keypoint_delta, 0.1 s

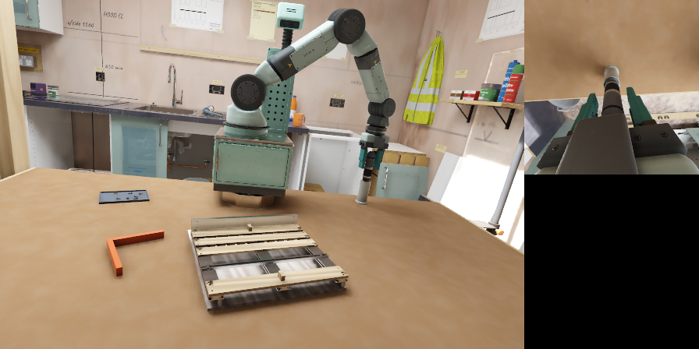R 446 245 1147, 0 100 -1, -98 0 -17, 54. Camera 1160, 3 27 96, 99 -11 0

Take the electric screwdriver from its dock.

R500500500500501499500501499
